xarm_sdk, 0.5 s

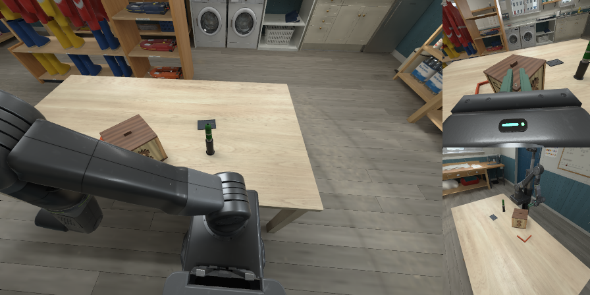R 214 450 243, 99 -4 -12, -5 -100 -7, 14. Base. Camera -98 8 742, 59 4 -80, 7 -100 0
arm.set_servo_cartesian([214.3, 450.3, 242.7, -147.9, -82.0, -34.9])
arm.set_gripper_position(108)
base.move(0.0, 0.0, 0.0)

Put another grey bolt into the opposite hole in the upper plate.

arm.set_servo_cartesian([242.3, 419.6, 259.0, -107.2, -71.3, -89.5])
arm.set_gripper_position(74)
base.move(0.0, -0.1, 0.0)
